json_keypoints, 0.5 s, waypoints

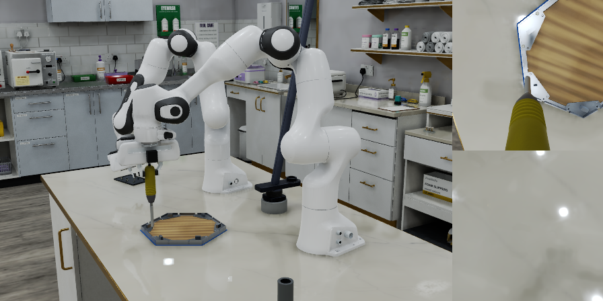R 375 -515 74, -8 43 -90, 92 -32 -24, 10. L 507 41 236, 0 -1 -100, -100 10 0, 34. Camera 1062 1659 707, -45 -86 -23, -89 46 -2
{"right": {"points": [384.7, -566.0, 182.2, 360.6, -509.9, 77.8, 388.5, -519.6, 70.6]}, "left": {"points": [507.2, 42.2, 355.7, 480.6, 43.3, 235.7, 533.9, 38.1, 235.8]}}

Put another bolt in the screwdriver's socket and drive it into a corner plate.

{"right": {"points": [355.6, -633.3, 179.5, 340.6, -612.7, 61.3, 365.8, -629.7, 59.1]}, "left": {"points": [508.3, 45.9, 350.6, 485.3, 47.1, 230.5, 532.2, 42.7, 230.7]}}
